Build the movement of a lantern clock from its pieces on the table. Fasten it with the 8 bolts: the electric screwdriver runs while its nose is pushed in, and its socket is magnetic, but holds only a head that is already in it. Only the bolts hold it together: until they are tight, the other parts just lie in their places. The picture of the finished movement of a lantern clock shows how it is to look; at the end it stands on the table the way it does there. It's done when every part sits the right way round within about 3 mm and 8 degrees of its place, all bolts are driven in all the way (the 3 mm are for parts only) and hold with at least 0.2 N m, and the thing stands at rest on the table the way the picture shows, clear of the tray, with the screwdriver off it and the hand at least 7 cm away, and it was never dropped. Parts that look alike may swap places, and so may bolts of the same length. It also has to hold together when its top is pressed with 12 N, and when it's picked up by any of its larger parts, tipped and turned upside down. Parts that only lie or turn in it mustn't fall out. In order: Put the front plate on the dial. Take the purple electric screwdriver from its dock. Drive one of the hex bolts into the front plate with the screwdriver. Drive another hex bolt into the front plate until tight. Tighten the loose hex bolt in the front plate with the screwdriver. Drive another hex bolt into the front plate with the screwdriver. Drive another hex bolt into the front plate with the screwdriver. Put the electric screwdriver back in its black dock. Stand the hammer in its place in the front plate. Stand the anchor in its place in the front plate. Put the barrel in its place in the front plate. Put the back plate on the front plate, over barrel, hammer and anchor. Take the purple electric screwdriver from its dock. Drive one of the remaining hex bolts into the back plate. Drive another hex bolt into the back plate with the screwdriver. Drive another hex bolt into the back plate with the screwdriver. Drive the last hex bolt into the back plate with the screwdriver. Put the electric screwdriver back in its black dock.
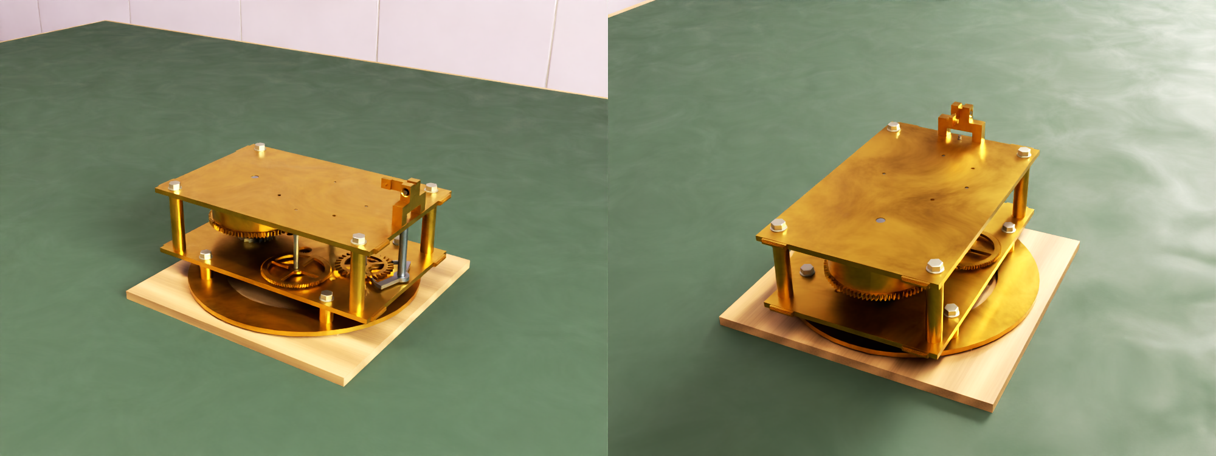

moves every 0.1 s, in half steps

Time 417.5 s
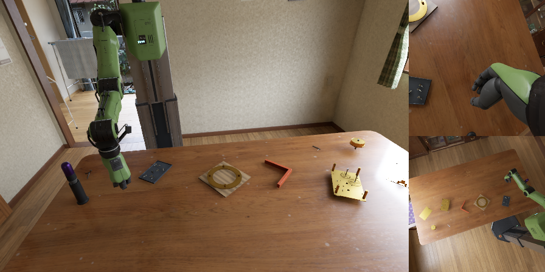C530 R415630405461582542550557436016t515531624i524562625m506562625r490540566e402565465

R505498503502496500500
hold
hold
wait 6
B495500500
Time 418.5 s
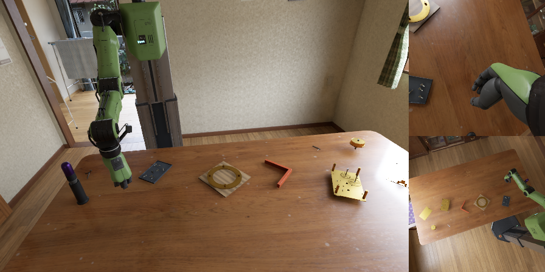C530 R416630405460582542551558436016t515531624i524562625m506562625r490540566e402564465

B482500500
B466500500
R498494509 B453500500
B449500499
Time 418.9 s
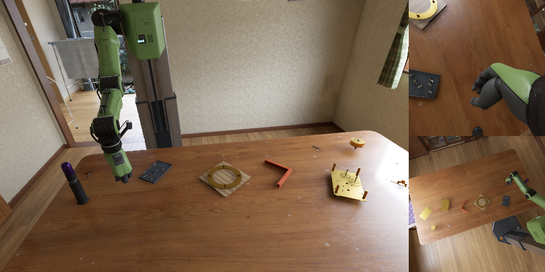C530 R413630416460581542551558437016t515531624i524562625m506562625r490540566e399564477

B452500499
B464500500
B481500500
R504506491 B495500502
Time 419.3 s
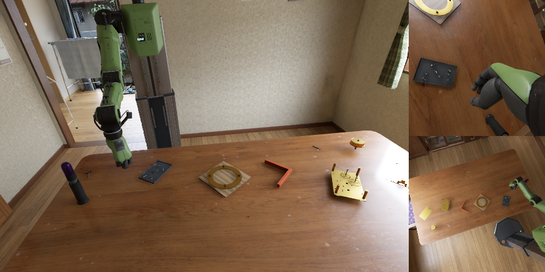C530 R408629432460582542551557436016t515531624i524562625m506562625r490540566e395564492

R508506492 B501500507
R517502496502498500500 B501500514
R525498502501494498500 B500500521
R528496503501494498500 B500500528
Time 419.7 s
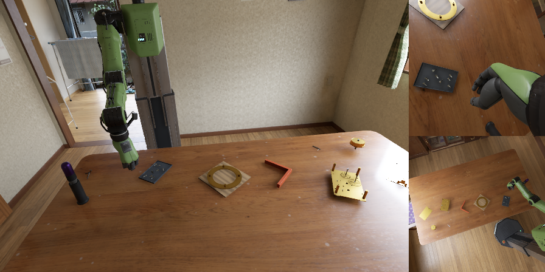C530 R416630431459582541555558440016t515531624i524562625m506562625r490540566e400563490

R529498501501494498500 B500500534
R532502498501494498500 B500500540
R531502500501494496500 B500500545
R530500503500494498500 B500500551
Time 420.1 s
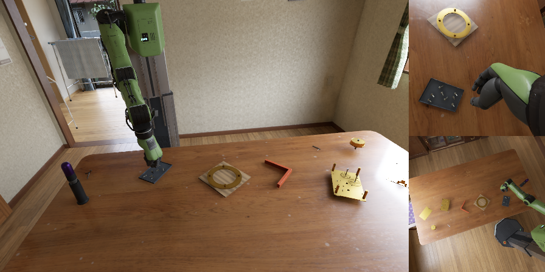C530 R439630432455582535565557450016t515531624i524562625m506562625r490540566e414559487

R528500505501494498500 B500500557
R530498505501494498500 B500500562
R528500505501494498500 B500500567
R605392388460498473500e547374451 B500500571
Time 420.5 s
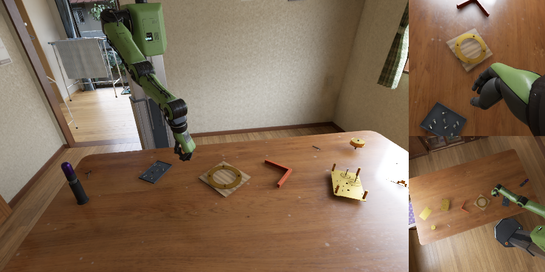C530 R471630441449582525575557466016t515531624i524562625m506562625r490540566e435554487

R607390396461498471500e545384457 B500500574
R567430456479496483500e525440485 B500500578
R513510519500496498500 B500500581
R511498512 B500500583
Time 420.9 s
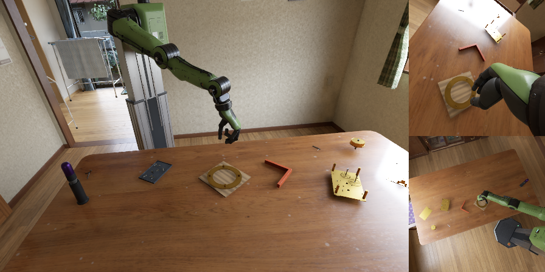C530 R519616447460592500589539478016t515531624i524562625m506563625r490540566e463539490

R507502511500498500500 B500500585
R506500509500498500500e501506506 B500500587
R506500509500498500500 B500500588
R504500509500498500500 B500500588
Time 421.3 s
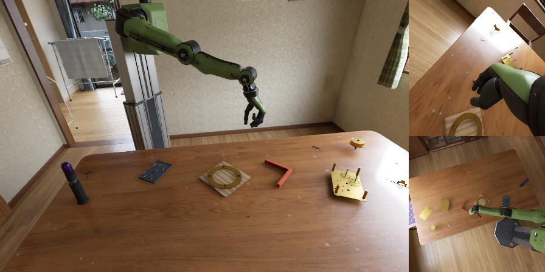C530 R550617479461592490592539503016t515531624i524562625m506563625r490540566e485539505

B500500589
B500500588
B500500587
R500500498 B500500586
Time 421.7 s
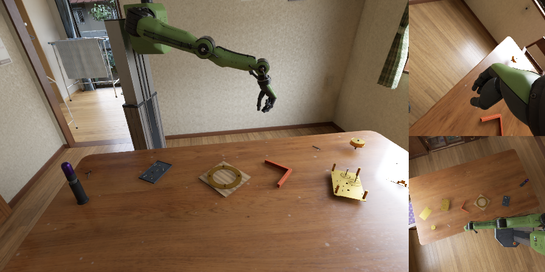C530 R572617517465592480588539527016t515531624i524562625m506563625r490540566e502538525

R499500496 B500500584
R498500492500502500500 B500500580
R497502488 B500500577
R498502486500502500500 B500500574
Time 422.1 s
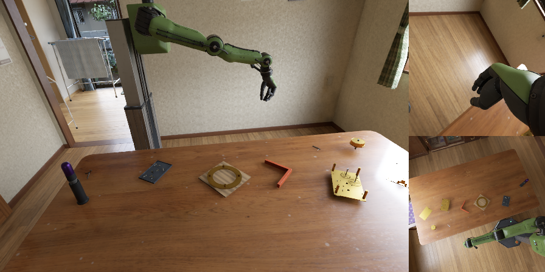C530 R583617554471592473580539546016t515531624i524562625m506563625r490540566e512539546

R498502484500504500500 B500500570
R501500481498504500500 B500500566
R501502479498504500500 B500500561
R503502479498504500500 B500500556
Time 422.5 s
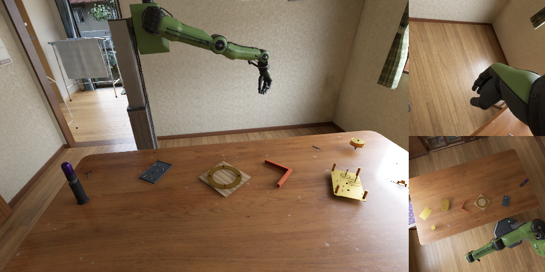C530 R586617583476591467571540558016t515531624i524562625m506563625r490540566e518540564

R502504475498504500500 B500500550
R361606433487504545500 B500500544
R359606427485504545500 B500500538
R409568435489506528500 B500500532
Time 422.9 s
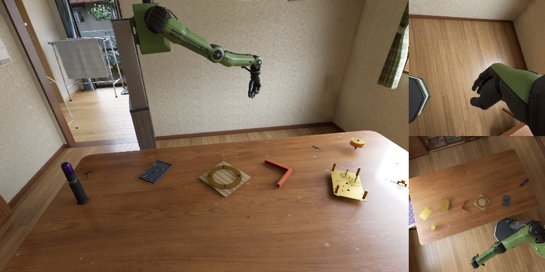C530 R568630595463583458556555562016t515531624i524563625m506563625r490540566e511557572

R490500461496506501500 B500500526
R501498471498506499500 B500500519
R501502471496506501500 B500500512
R504500468496506499500 B500500506
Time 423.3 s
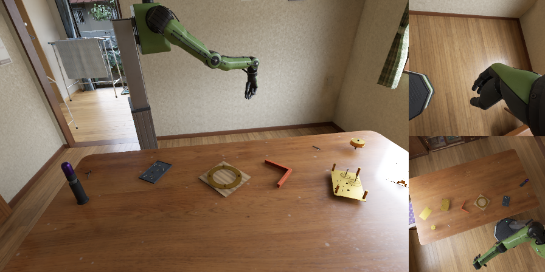C530 R566630597464582456554557561016t515531624i524563625m506563625r490540566e509562574

R502500467498506499500 B502500499
R500500467498506499500 B507500493
R503500470496506499500 B513500488
R504502474496506501500 B519500483
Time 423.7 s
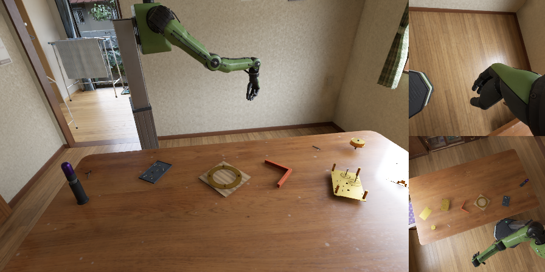C530 R569630589462582456559558557016t515531624i524563625m506563625r490540566e510565570

R505502478496506501500 B525499477
R502502477498506499500 B531499471
R502502475498506499500 B536499468
R499502480498504500500 B541499464
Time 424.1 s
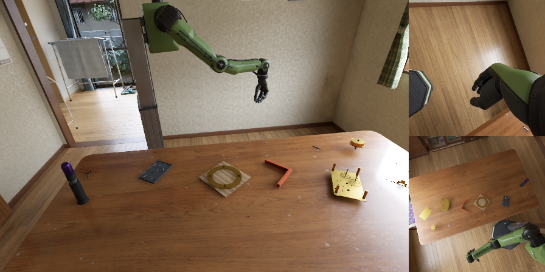C530 R580630576457581459565559548016t515531624i524563625m506563625r490540566e520567564

R501500481498504500500 B546498458
R499502480498504500500 B551498453
R498502478498504500500 B556497451
R497502482498504500500 B560497447
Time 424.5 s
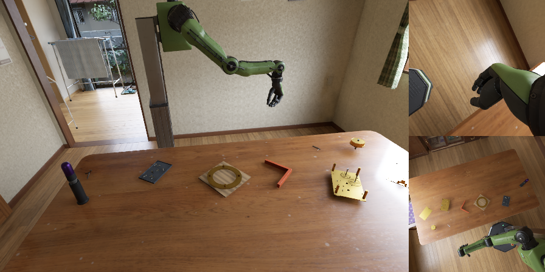C530 R597630557451580465572559536016t515531624i524563625m506563625r490540566e535568555

R498502484498504500500 B564497444
R497502488 B566496442
R497500488498502500500 B569496438
R495500487498504500500 B571496437
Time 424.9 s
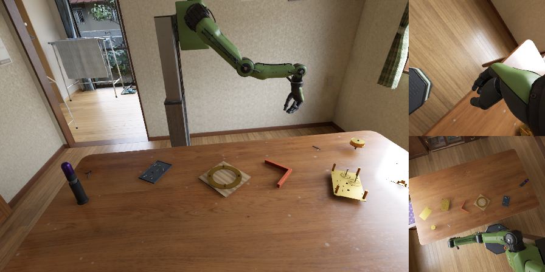C530 R615630532445579474577560520016t515531624i524563625m506563625r490540566e554568541

R498500490 B573496436
R496500491 B575495433
R496500491498502500500 B577495431
B577495432
